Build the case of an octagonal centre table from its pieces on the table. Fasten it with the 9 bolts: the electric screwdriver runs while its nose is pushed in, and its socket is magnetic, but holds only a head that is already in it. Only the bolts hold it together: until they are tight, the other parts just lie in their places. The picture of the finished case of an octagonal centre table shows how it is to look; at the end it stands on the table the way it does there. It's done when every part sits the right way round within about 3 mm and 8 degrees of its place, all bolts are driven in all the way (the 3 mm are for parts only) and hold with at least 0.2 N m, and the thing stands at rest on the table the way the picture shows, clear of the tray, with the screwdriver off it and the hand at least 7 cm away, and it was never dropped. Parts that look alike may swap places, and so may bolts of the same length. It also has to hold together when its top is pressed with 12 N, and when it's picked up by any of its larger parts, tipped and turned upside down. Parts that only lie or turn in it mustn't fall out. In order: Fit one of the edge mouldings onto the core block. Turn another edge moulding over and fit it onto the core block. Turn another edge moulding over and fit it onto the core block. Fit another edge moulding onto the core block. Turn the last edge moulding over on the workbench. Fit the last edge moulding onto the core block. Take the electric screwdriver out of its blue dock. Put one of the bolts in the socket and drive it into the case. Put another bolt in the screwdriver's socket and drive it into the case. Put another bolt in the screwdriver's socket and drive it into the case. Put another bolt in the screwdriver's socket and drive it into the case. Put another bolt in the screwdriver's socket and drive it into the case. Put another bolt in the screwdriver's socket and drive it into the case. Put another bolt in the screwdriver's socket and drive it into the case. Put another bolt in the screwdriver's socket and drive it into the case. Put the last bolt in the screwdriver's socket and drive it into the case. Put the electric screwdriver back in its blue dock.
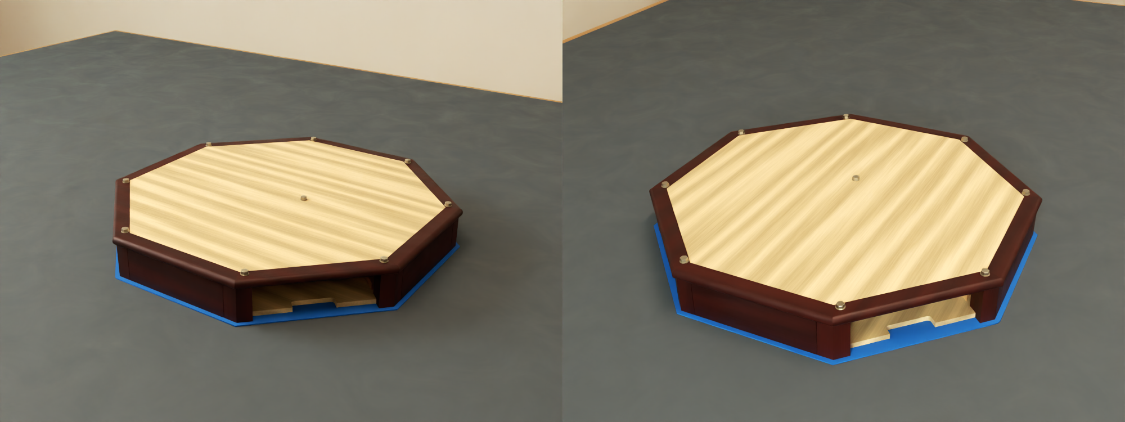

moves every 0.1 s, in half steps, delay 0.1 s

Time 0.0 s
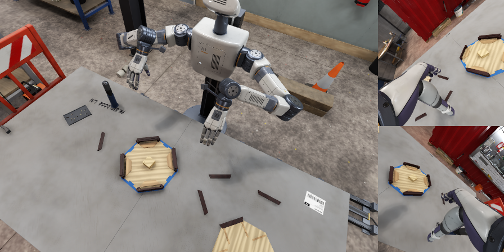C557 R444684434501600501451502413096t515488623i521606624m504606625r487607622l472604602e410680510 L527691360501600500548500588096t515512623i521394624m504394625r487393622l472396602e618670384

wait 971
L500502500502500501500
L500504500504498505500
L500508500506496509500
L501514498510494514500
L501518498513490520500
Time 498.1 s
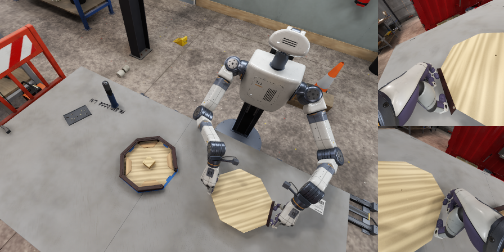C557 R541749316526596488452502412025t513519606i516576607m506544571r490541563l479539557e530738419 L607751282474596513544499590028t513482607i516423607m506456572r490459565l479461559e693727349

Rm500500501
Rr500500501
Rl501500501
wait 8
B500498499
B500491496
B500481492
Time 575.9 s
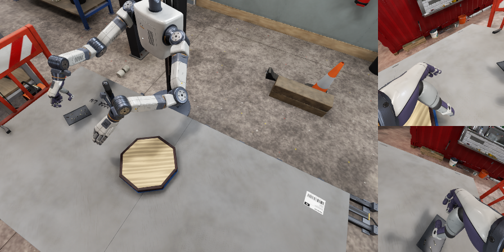C557 R333721421524596483439501420029t516517607i516578607m506544574r490541566l479539559e356704525 L396721378471593522562500579096t515512623i521398625m504394626r487393621l472396602e490707427

L507484562525500531500
L506496568525502531500
L506504571525502531500
L505506573527500532500
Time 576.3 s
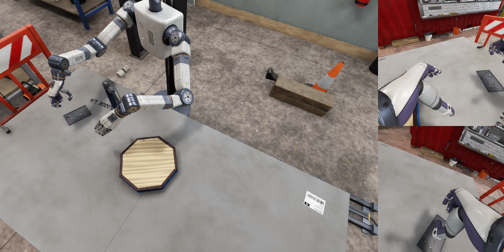C557 R333721421524596483439501420029t516517607i516578607m506544574r490541566l479539559e356704525 L396717391454581536562500578096t515512623i521398625m504394626r487393621l472396602e498713430

L504504574527500532500
L504504574527500532500
L504504574526502534500
L503504576526502534500
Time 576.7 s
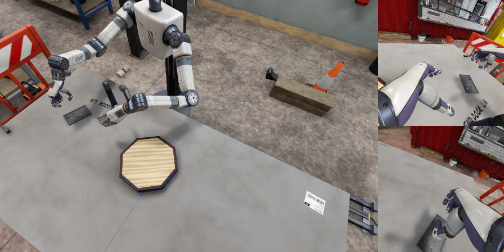C557 R333721421524596483439501420029t516517607i516578607m506544574r490541566l479539559e356704525 L396717406438561549562500578096t515512623i521398625m504394626r487393621l472396602e507723437

L502504578527502532500
L502506578527502532500
L503508576527502532500
L502506573525500531500
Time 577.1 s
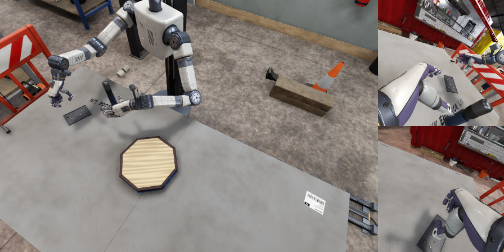C557 R333721421524596483439501420029t516517607i516578607m506544574r490541566l479539559e356704525 L396716422427537558563500578096t515512623i521398625m504394626r487393621l472396602e513733449

L502506573525500531500
L500508577527500532500
L495508573523502527500
L483504563516502520500
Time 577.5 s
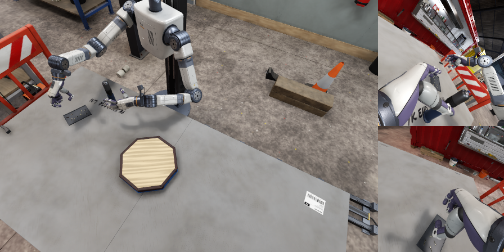C557 R333721421524596483439501420029t516517607i516578607m506544574r490541566l479539559e356704525 L396716437422510562563500578096t515512623i521398625m504394626r487393621l472396602e515744464

L472502551510500511500
L465502539504500505500
L469502525
hold
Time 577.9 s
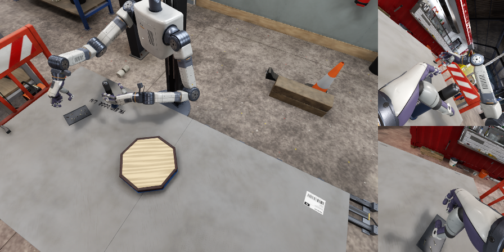C557 R333721421524596483439501420029t516517607i516578607m506544574r490541566l479539559e356704525 L391716446422501563563500578096t515512623i521398625m504394626r487393621l472396602e512749473

hold
hold
L500500500
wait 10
Li500497499
hold
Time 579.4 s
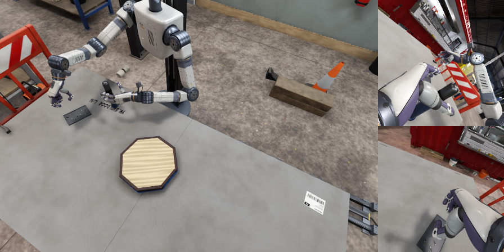C557 R333721421524596483439501420029t516517607i516578607m506544574r490541566l479539559e356704525 L390716447422501563563500578096t515512623i521397625m504394626r487393621l472396602e511749473

hold
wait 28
L499500502
L489500510
L477500521
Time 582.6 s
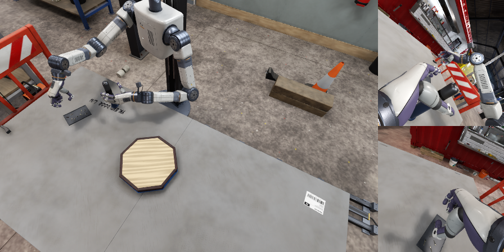C557 R333721421524596483439501420029t516517607i516578607m506544574r490541566l479539559e356704525 L390716447422501563563500578096t515512623i521395625m504394626r487393621l472396602e511749473

L463500531
L455500535
L451500538
L451498538
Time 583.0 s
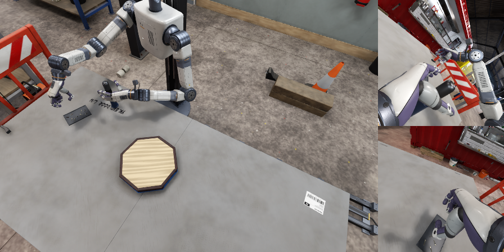C557 R333721421524596483439501420029t516517607i516578607m506544574r490541566l479539559e356704525 L384716452422501563563500578096t515512623i521395625m504394626r487393621l472396602e506751475

L453500539
L453502539
L459502533
L469500525
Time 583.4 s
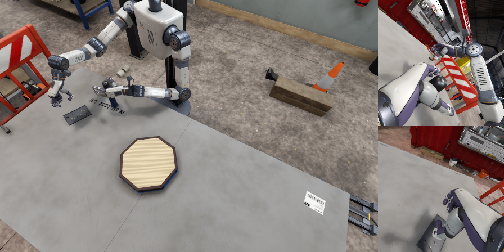C557 R333721421524596483439501420029t516517607i516578607m506544574r490541566l479539559e356704525 L374716460422501563563500578096t515512623i521395625m504394626r487393621l472396602e497753479

L481500514
hold
hold
hold
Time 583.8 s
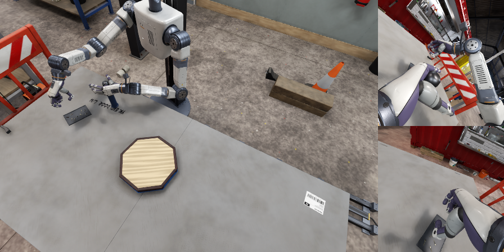C557 R333721421524596483439501420029t516517607i516578607m506544574r490541566l479539559e356704525 L370716463422501563563500578096t515512623i521395625m504394626r487393621l472396602e493754481

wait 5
Lt502497501i500508502m500502500
Lt507480504i500537499m500519498r500511502l500503501
Lt514454500i499562474m501556477r501548493l501523507
Lt514437486i499552443m501561450r502566465l505557495
